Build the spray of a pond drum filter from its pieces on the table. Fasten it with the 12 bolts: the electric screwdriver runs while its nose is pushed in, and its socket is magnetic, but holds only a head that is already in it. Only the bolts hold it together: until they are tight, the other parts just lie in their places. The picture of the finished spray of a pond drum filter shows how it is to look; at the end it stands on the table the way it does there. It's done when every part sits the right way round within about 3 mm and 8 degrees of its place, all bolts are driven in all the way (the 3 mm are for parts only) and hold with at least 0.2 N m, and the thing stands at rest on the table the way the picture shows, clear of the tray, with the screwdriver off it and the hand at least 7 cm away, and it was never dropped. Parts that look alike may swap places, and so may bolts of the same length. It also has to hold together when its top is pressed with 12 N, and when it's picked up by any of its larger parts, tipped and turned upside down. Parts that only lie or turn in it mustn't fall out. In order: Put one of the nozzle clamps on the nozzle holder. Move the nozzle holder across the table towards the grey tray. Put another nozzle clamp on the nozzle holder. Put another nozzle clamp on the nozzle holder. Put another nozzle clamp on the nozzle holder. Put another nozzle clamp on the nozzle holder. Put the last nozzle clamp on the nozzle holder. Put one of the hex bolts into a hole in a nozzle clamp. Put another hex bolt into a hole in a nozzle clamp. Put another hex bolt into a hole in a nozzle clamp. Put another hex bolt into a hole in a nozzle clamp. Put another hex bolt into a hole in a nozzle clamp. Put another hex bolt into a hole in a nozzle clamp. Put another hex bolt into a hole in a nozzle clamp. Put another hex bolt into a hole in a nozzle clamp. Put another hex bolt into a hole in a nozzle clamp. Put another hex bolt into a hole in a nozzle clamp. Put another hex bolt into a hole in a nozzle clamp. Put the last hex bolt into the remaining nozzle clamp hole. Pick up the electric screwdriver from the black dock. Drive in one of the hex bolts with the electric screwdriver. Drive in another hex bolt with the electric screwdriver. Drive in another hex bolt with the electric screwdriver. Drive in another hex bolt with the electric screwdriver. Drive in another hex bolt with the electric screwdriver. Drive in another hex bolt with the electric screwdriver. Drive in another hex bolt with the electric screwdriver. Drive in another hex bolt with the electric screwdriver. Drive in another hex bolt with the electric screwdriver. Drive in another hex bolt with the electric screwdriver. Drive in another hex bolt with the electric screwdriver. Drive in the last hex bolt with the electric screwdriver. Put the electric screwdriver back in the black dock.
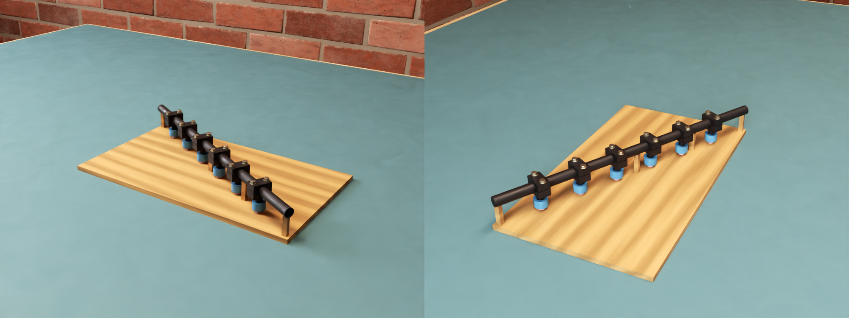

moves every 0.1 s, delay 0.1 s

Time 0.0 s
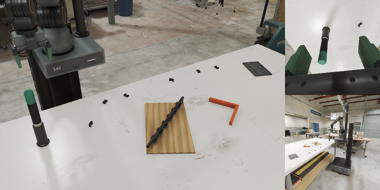C535 R406614471500600500586499551094e398526546

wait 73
R502500501
R507501502501500500500
R516502504502500500500
R527503506503500501500
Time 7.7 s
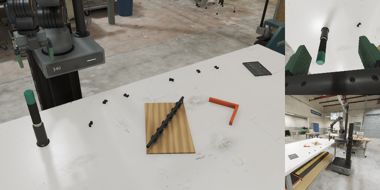C535 R408614472500600501586499551094e399526546

R537504508504500501500
R543505510505500502500
R545505510506500502500
R545505510505500503500
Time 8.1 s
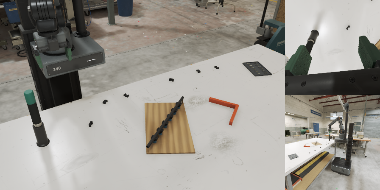C535 R425616476497600508586498551094e402527544

R543504509504500503500
R536504508504500502500
R528504507503500502500
R519503505
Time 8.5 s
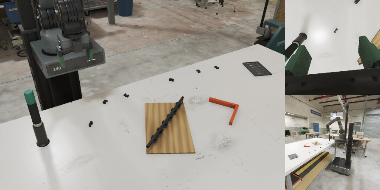C535 R442618480493599514586499551094e409529539

R512501503501500501500
R505500500
hold
R500500500
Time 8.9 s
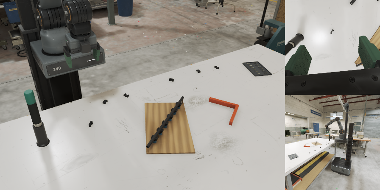C535 R446619481491598515586500551094e412530538

hold
hold
R499500500 B499500498
R497500499 B495500492
R494500497500502500500 B491500484
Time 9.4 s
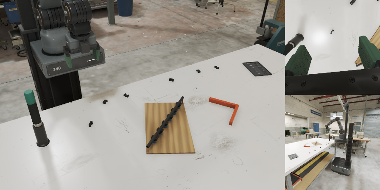C535 R445619481491598515586500550094e412530538

R490499495500503500500 B486500475
R488500494500503500500 B482501468
R487500495500503500500 B478501461
R488500496500503500500 B474501456
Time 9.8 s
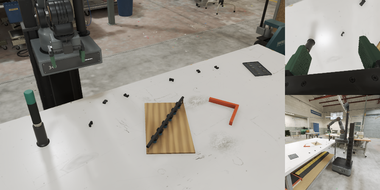C535 R430619480493598516592500539094e405530541

R490499496500503500500 B471501450
R489499497500503500500 B467502444
R489500497500503500500 B464502438
R489500498499503500500 B461502434
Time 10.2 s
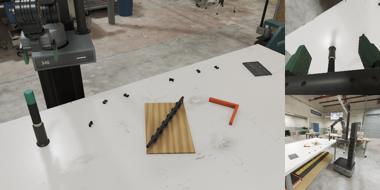C535 R403619486497598518598500520094e393530550

R491500499499502500500 B459503430
R492500500500502500500 B456503425
R492500500500502500500 B455503423
R494500500 B454503422
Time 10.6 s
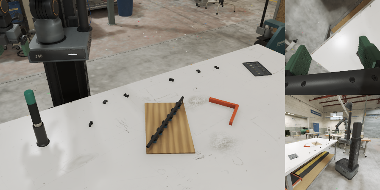C535 R371619502502598517600499494094e378530566

R495500500500501500500 B452504419
R496499501500501500500 B451504417
R497499502 B452504418
R500500500 B453504420
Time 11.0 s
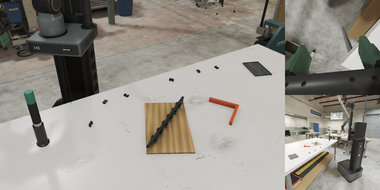C535 R342619529506598516595499468094e366530589

B453504421
R502500499 B453504422
R503500499 B455504425
R504500497500499500500 B457503428
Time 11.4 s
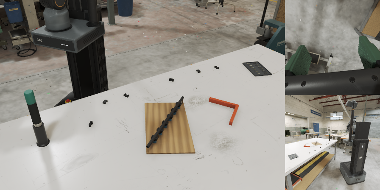C535 R324619561510598514584499445094e362530613

R505500496 B459503432
R505500496500498500500 B462503435
R505500496 B465503440
R506500494500498500500 B468502447
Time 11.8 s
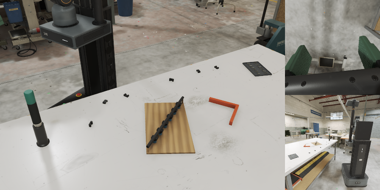C535 R316619590513598512572499431094e363530634

R508500493500498500500 B471502452
R508500492500497500500 B475502458
R506501491500497500500 B479502465
R507500490500497500500 B483501472
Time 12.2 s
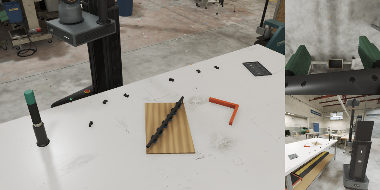C535 R316619608514598511564499423094e367530648

R508500490500497500500 B487501478
R508500491500497500500 B491501485
R507500491500497500500 B496501492
R507500490500497500500 B499501499
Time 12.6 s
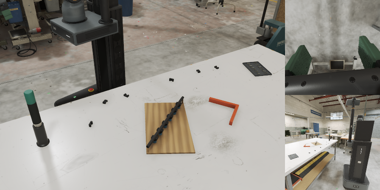C535 R320619612514599510563499423094e371530654

R507500490500497500500 B500501505
R508500491500497500500 B500501513
R509500491500497500500 B501501522
R510500490500497500500 B501501529
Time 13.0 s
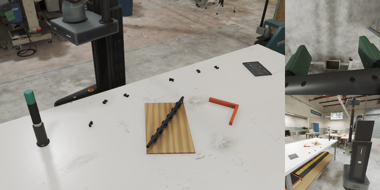C535 R325619605513599512569500428094e373530652

R510500490500497500500 B500501536
R509500491500496500500 B499501543
R509500492500496500500 B500501550
R510500493500497500500 B500501556
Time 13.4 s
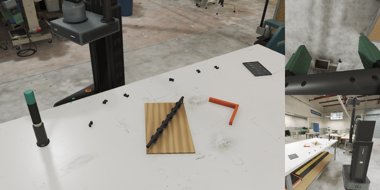C535 R340619593510599514580500441094e378530647

R509500494500498500500 B500501561
R509500495500498499500 B499501566
R508500495500498499500 B499501570
R507500497500498500500 B499501574
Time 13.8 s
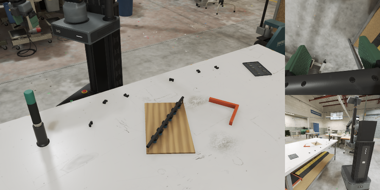C535 R362619580508598516592499460094e386530642

R507499498500498500500 B500501577
R507500498500498500500 B500501580
R506500498500498500500 B499501582
R504500499 B499501582
